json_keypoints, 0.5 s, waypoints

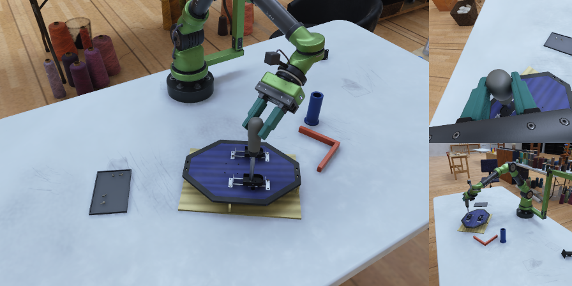R 521 -88 237, 23 -78 -59, -96 -28 0, 34. Camera 1015 -469 768, -64 36 -68, 49 87 -1
{"arm": {"points": [494.0, 5.4, 307.4, 547.6, -80.4, 237.2, 495.3, -95.6, 237.1]}}

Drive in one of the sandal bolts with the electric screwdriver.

{"arm": {"points": [489.2, 5.6, 306.1, 538.4, -81.2, 235.8, 495.8, -93.7, 235.4]}}
